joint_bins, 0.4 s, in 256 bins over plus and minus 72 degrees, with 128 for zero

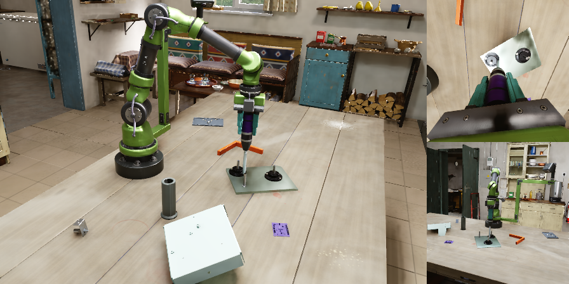R joints -21 10 -4 108 -20 73 72, 353 114 936, 1 -1 -100, 96 27 1, 37. Camera 668 -895 1361, -36 84 -41, 91 41 4

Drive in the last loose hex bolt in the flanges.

128 127 128 126 127 131 127 74
